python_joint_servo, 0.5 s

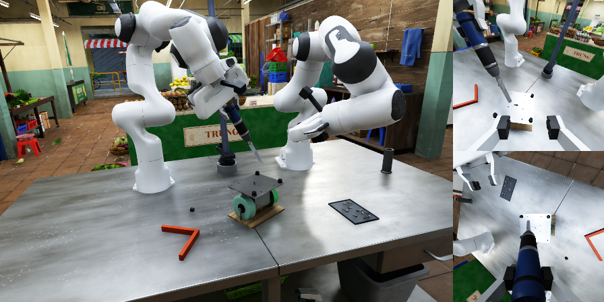R joints -4 -21 27 134 41 60 -21, 470 -93 388, 0 46 -89, 41 -81 -42, 31. L joints 8 31 6 87 44 117 -129, 534 93 330, -82 -47 -32, -53 84 12, 45. Camera 1300 -319 541, -92 23 -31, 25 97 -5
right.servo_j([-0.073, -0.361, 0.473, 2.331, 0.712, 1.052, -0.374])
right.gripper.move(0.031)
left.servo_j([0.136, 0.536, 0.099, 1.520, 0.776, 2.046, -2.252])
left.gripper.move(0.045)

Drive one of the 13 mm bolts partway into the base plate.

right.servo_j([-0.107, -0.418, 0.251, 2.455, 0.847, 1.157, -0.588])
right.gripper.move(0.000)
left.servo_j([0.147, 0.417, 0.055, 1.730, 0.538, 1.734, -2.559])
left.gripper.move(0.012)
